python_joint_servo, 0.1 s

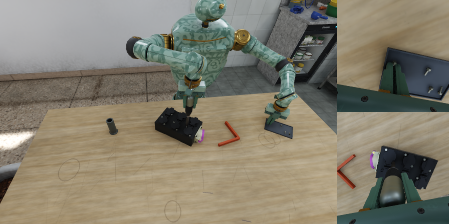R joints 127 32 -102 90 -108 109 31, 557 -161 247, 5 -1 -100, -16 -99 0, 34. L joints 67 58 -61 96 106 -108 33, 520 359 15, 0 0 -100, 57 82 0, 3. Torso joints 221. Base. Camera 1116 -328 797, -69 8 -72, 12 99 1
right.servo_j([2.212, 0.558, -1.782, 1.571, -1.882, 1.901, 0.533])
right.gripper.move(0.034)
left.servo_j([1.173, 1.012, -1.068, 1.670, 1.846, -1.879, 0.571])
left.gripper.move(0.003)
torso.move(0.221)
base.move(0.000, 0.000, 0.000)

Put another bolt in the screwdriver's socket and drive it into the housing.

right.servo_j([2.207, 0.558, -1.783, 1.570, -1.884, 1.896, 0.535])
right.gripper.move(0.024)
left.servo_j([1.168, 1.011, -1.069, 1.668, 1.841, -1.873, 0.566])
left.gripper.move(0.004)
